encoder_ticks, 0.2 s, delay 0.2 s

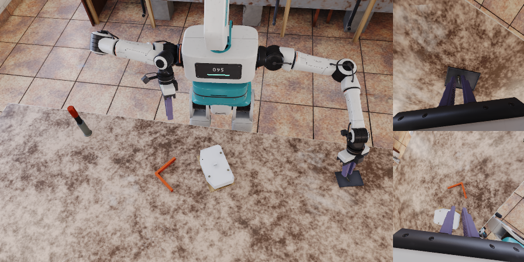R joints 148 56 -110 137 -67 83 143, 337 -200 1089, 34 0 -94, -86 -39 -32, 21. L joints 20 84 -35 81 -99 64 -153, 414 623 800, 18 11 -98, -51 86 0, 18. Torso joints 343. Base. Camera 1091 85 2176, -53 -12 -84, -11 99 -7
3737,2684,795,3607,1289,2997,3675,21,2275,3004,1655,2974,919,2775,310,18,343,0,0,2048

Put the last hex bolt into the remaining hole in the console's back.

3737,2684,795,3607,1289,2997,3675,21,2269,2989,1649,2962,908,2761,309,18,343,0,0,2048
